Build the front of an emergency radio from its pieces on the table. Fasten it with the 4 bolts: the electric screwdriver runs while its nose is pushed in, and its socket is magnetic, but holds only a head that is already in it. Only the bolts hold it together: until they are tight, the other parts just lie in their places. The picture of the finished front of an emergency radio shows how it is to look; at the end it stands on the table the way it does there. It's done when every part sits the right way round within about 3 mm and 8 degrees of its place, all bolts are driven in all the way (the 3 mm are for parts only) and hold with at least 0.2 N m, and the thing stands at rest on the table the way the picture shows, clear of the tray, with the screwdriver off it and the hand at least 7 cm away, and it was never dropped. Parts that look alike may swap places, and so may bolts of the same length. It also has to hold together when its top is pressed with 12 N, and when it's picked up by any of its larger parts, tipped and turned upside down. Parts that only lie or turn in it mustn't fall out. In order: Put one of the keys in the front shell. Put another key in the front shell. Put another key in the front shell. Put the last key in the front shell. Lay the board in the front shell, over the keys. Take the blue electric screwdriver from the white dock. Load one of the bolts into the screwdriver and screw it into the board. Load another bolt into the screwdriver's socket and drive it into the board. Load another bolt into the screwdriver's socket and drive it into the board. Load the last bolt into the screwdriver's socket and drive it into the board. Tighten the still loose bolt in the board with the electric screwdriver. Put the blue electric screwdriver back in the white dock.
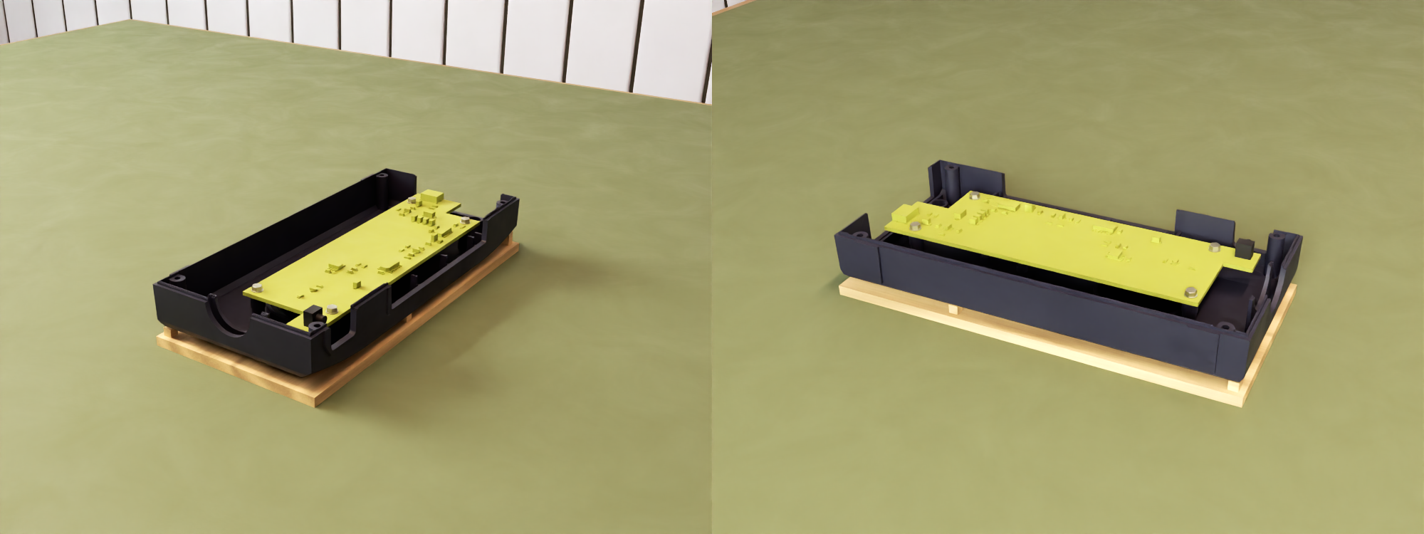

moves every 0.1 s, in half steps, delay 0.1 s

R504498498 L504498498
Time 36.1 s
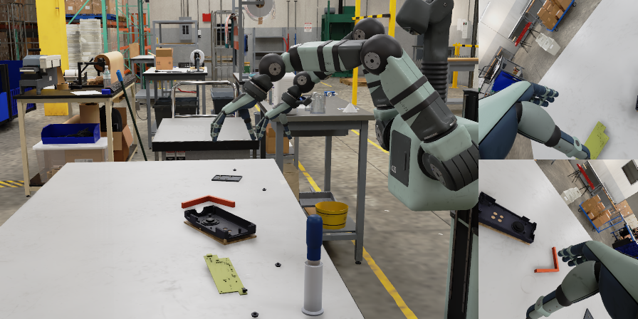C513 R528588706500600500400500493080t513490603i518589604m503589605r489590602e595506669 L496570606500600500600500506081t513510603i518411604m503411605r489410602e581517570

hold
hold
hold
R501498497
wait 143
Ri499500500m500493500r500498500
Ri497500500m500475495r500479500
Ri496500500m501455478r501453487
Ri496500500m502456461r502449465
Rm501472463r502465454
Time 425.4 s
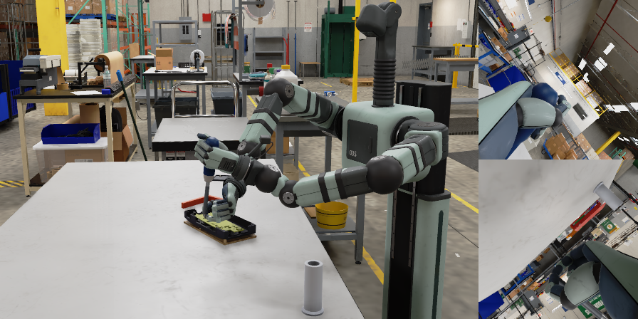C513 R477620595411522460545527415000t515532591i516541591m506538553r492536547e530549680 L474569593428457555556512582000t530447587i516470565m505473563r493477560e585586571

hold
hold
hold
hold
hold
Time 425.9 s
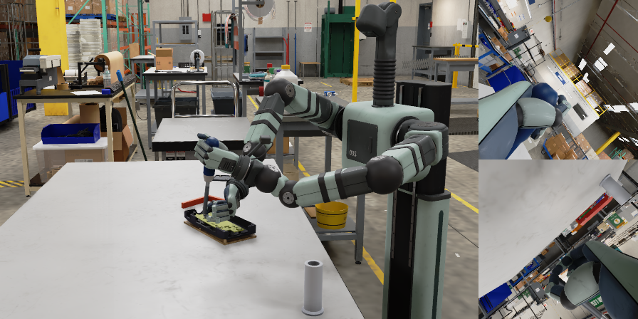C513 R477620596409521465540527412000t515532591i516541592m506538553r492536547e531549679 L474569594428457555556512582000t530447587i516470565m505473563r493477559e585586571

R503498501498506501500
R502498499497516504500e496516495 Li501493477
R502498499496520506500e490522498
R503498501497520504500
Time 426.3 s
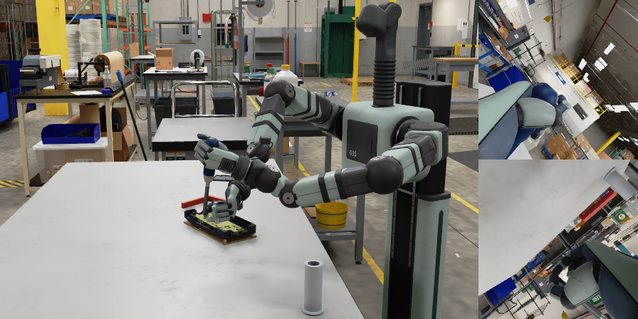C513 R477620595406519471533526409000t514532591i516542592m506538553r492536547e531550679 L474570593428457555556512582000t530447587i517471565m505473563r493477559e585586571

R502498504497514504500
hold
Ri502491494 Lt498490493
Lm500491480
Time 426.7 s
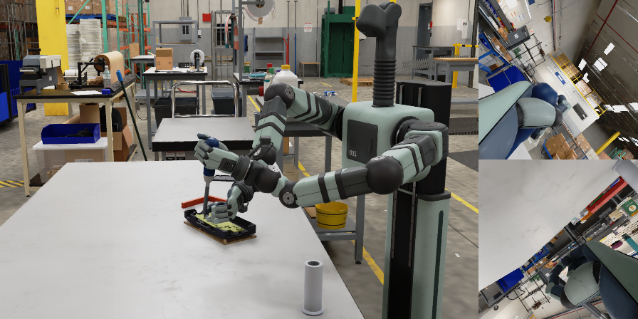C513 R477620595404516479525526407000t514532591i516542592m506538553r492536547e530552678 L474569593428457555556512582000t531447587i517471565m505473563r493477559e585586571

Li500493477
hold
Rt500510493i501494496
R503498501t500508494i501495497
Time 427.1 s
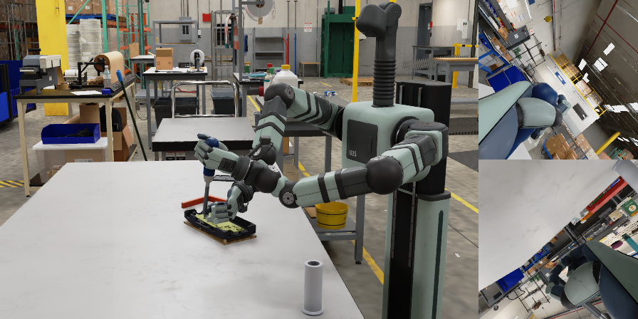C513 R476620595404516479525526407000t514532591i516542592m506538553r492536547e530552678 L474569593428457555556512582000t531447586i516470565m505473563r493477559e585586571

R503496501t500506496i500497498
Rt501505497
Rt501504497i500498498m500500501r500500501
Rt501504498m500500502r500499502
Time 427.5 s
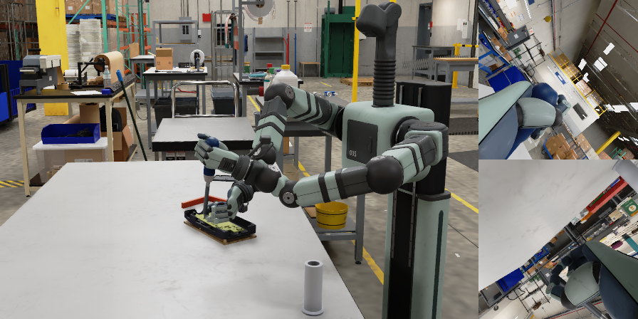C513 R477619595404516479525526407000t514532591i516542592m506538553r492536547e531552678 L474569593428458555556512582000t531447586i516470565m505473563r493477559e585586571

R502500504t501503498i501498499m500499502
R502502504i500498499m500499503r500499502
R500506504r500499502
R500508504m500500502
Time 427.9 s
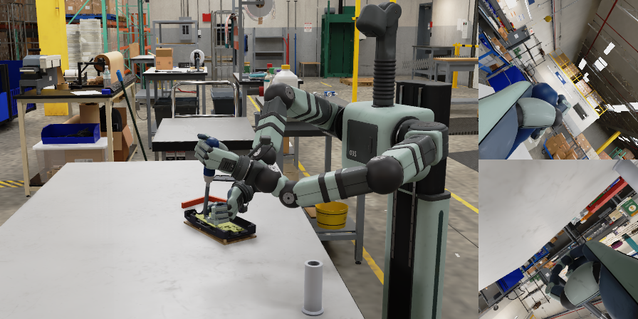C513 R476620595404516479525525407000t514531590i516542592m506537556r492535549e530553678 L474570593428458555556512582000t531447586i516470565m505473563r493477559e585586571

R501510506r500500502
R501510506m500500502
R500506504t500501500
R500502504r500500501
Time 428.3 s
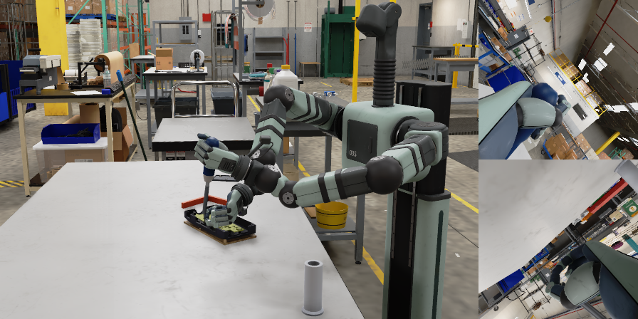C513 R476622596404516479525525407000t514533590i516541591m506537558r492535551e530554677 L474569594429457555556512582000t531447586i516470565m505473563r493477559e585586571

hold
hold
hold
hold
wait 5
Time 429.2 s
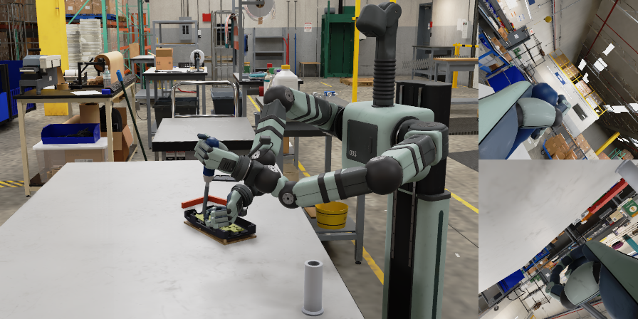C513 R476623596404516479525526407000t514532590i516541591m506537558r492535552e530554677 L474569593429457555556512582000t531447586i516470565m505473563r493477559e585586571

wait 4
Lt497490494
hold
hold
hold
Li501493477
hold
hold
hold
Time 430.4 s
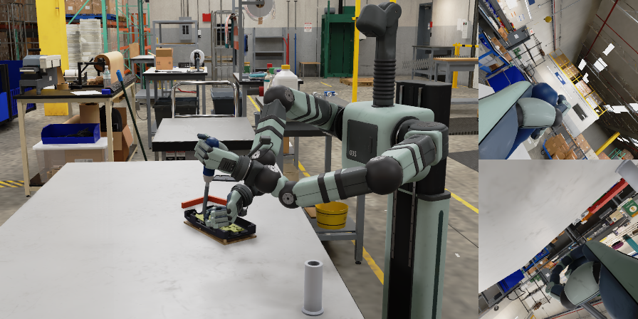C513 R476623596404516479525526407000t514533590i516541591m506537558r492535552e530554677 L474569593429457555556512582000t530447587i517471565m505473563r493477560e585586571

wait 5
Li500493477
Lt498490494
hold
hold
hold
hold
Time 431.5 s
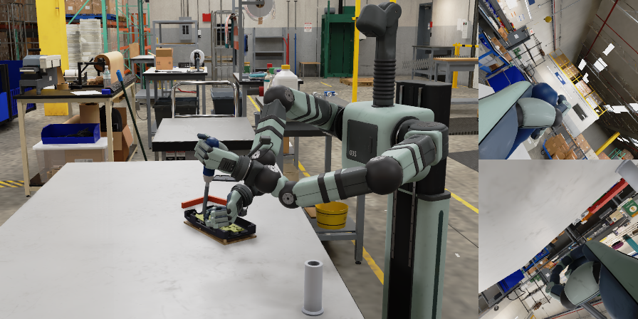C513 R476623596404516479525526407000t514532590i516541591m506537558r492535552e530554677 L474569593429457555556512582000t530447587i516470565m505473563r493477559e585586571

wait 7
Lt498490493
hold
hold
hold
hold
hold
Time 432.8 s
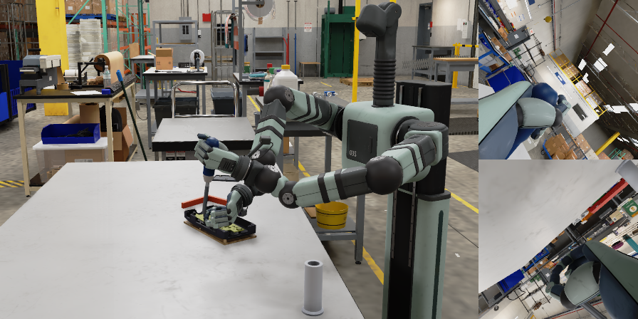C513 R476623596404516479525526407000t514532590i516541591m506537558r492535552e530554677 L474569593429457555556512582000t531447586i516470565m505473563r493477559e585586571

hold
hold
hold
hold
Li501493477
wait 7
Li500493477
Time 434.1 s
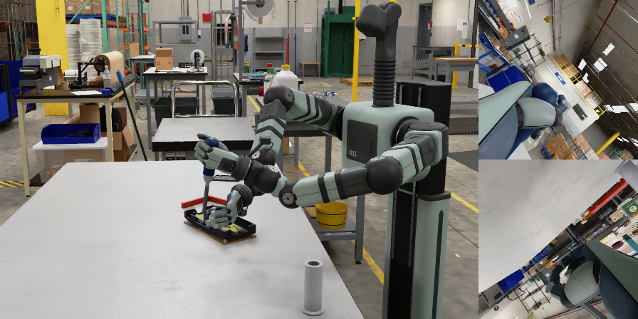C513 R476623596404516479525526407000t514532590i516541591m506537558r492535552e530554677 L474569593429457555556512582000t531447586i516470565m505473563r493477559e585586571

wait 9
Lm501491480
hold
hold
hold
hold
Lm500491480
hold
hold
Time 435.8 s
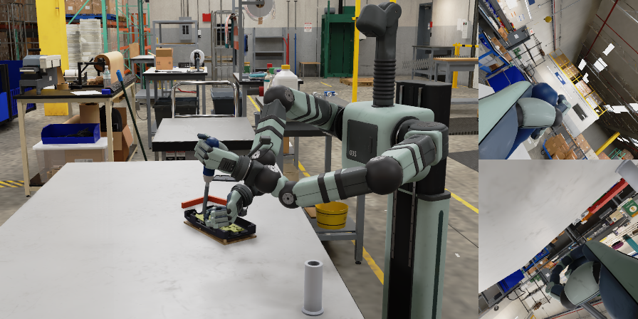C513 R476623596404516479525526407000t514533590i516541591m506537558r492535552e530554677 L474569593429457555556512582000t531447586i516470565m505473563r493477559e585586571

hold
hold
hold
hold
